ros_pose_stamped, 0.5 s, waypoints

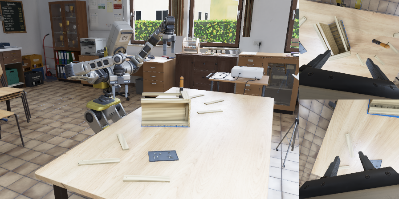R 398 -405 268, 0 0 -100, 68 73 0, 58. L 447 99 465, 0 0 -100, 0 100 0, 110. Base. Camera 1252 -1495 662, -50 82 -29, 86 52 0
right_pose: {position: {x: 0.3977, y: -0.4048, z: 0.2680}, orientation: {x: -0.365, y: -0.931, z: 0.000, w: 0.002}}
right_gripper: {position: 0.0577}
left_pose: {position: {x: 0.4473, y: 0.0985, z: 0.4645}, orientation: {x: 0.000, y: 1.000, z: -0.001, w: 0.001}}
left_gripper: {position: 0.1100}
base: {forward: 0.0000, left: 0.0000, turn_left: 0.000}

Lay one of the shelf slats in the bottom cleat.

right_pose: {position: {x: 0.3974, y: -0.4090, z: 0.0766}, orientation: {x: -0.357, y: -0.934, z: 0.000, w: 0.002}}
left_pose: {position: {x: 0.4474, y: 0.0985, z: 0.4645}, orientation: {x: 0.000, y: 1.000, z: -0.001, w: 0.001}}
base: {forward: -0.0002, left: 0.0000, turn_left: 0.000}
